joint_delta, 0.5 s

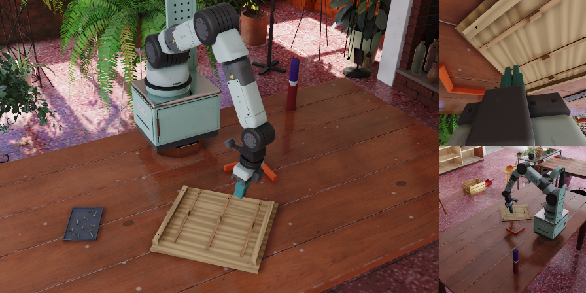R joints -1 54 7 100 -15 39 -7, 447 3 74, -20 -10 -98, 44 -90 0, 6. Camera 1553 -698 1068, -73 42 -54, 48 88 2

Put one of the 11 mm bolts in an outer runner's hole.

R395604512311451674451494
